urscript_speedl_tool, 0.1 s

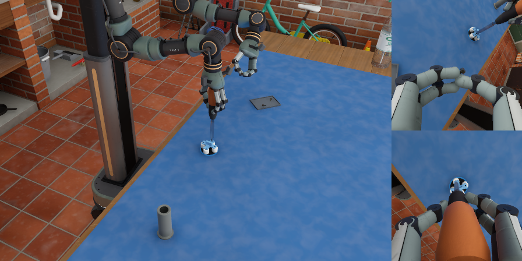R 66 744 1096, 3 100 -2, 64 -3 -77, 21, tips 0 -19 145, 12 20 146, -12 18 146. L 192 761 1344, -29 70 -66, -80 -55 -23, 0, tips 0 6 129, 12 -4 130, -12 -3 130. Base. Camera 924, 1 61 79, 100 -1 0

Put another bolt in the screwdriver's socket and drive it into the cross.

speedl(in_tool([0.017, 0.000, 0.016, 0.00, 0.00, 0.00]), a=5) # right
rq_move(242) # right
set_thumb([0.000, 0.000, 0.000]) # right
set_index([0.000, 0.000, 0.000]) # right
set_middle([0.000, 0.000, 0.000]) # right
speedl(in_tool([0.000, 0.000, 0.000, 0.00, 0.00, 0.00]), a=5) # left
rq_move(254) # left
set_thumb([0.000, 0.000, 0.000]) # left
set_index([0.000, 0.000, 0.000]) # left
set_middle([0.000, 0.000, 0.000]) # left
set_base([0.000, 0.000, 0.00])
